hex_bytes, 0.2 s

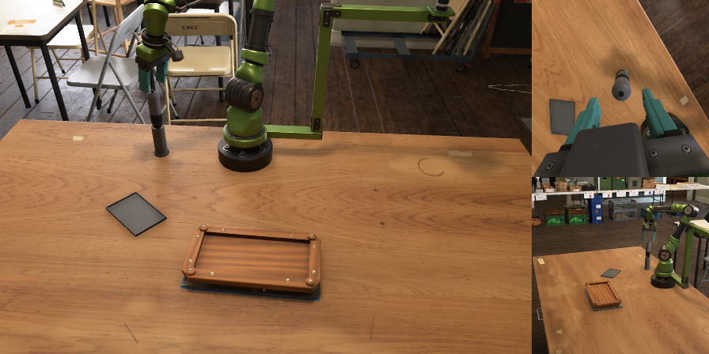R -314 584 1181, -20 97 10, 47 0 88, 62. Camera 830, 1 61 79, 100 -1 0

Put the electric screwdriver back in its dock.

81D80970C80080080057A
